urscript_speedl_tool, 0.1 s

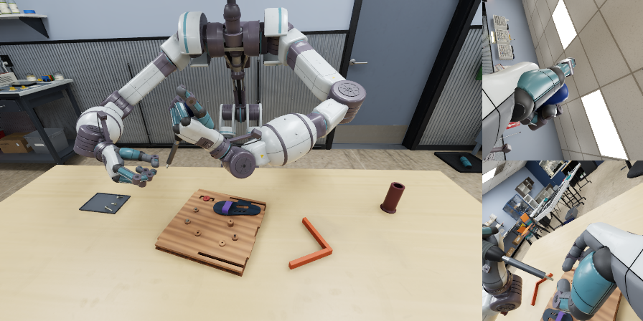R -248 334 510, 95 28 10, 8 9 -99, 6, tips 24 39 133, 26 77 135, 9 54 93. L -166 125 540, -47 -73 50, 51 25 83, 0, tips 86 -117 98, 31 -42 89, 7 -41 73. Base. Camera 550, -2 52 85, 100 3 0

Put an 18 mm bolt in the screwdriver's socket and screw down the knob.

speedl(in_tool([-0.064, -0.009, 0.002, 0.15, -0.55, -0.24]), a=5) # right
rq_move(255) # right
set_thumb([0.010, 0.057, -0.026]) # right
set_index([0.015, -0.052, -0.023]) # right
set_middle([0.000, -0.003, -0.013]) # right
speedl(in_tool([-0.080, 0.059, -0.044, 0.23, -0.21, -0.03]), a=5) # left
rq_move(255) # left
set_thumb([0.000, 0.000, 0.000]) # left
set_index([0.000, 0.000, 0.000]) # left
set_middle([0.000, 0.000, 0.000]) # left
set_base([0.000, 0.000, 0.00])
